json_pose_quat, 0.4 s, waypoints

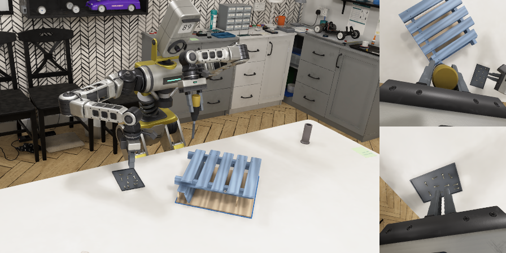R 375 -364 86, -1 0 -100, 95 -32 -1, 8. L 404 -83 284, 42 -3 -91, -8 -100 -1, 36. Base. Camera 1645 -1066 944, -72 55 -42, 58 81 7
{"right": {"position": [0.375, -0.364, 0.086], "rotation": [0.001, -0.811, -0.585, 0.005], "gripper": 0.008}, "left": {"position": [0.404, -0.083, 0.284], "rotation": [0.005, 0.976, -0.039, 0.215], "gripper": 0.036}, "base": [0.000, 0.000, 0.000]}

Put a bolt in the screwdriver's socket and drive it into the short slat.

{"right": {"position": [0.382, -0.363, 0.056], "rotation": [0.000, -0.781, -0.625, 0.002], "gripper": 0.009}, "left": {"position": [0.403, -0.083, 0.285], "gripper": 0.026}}
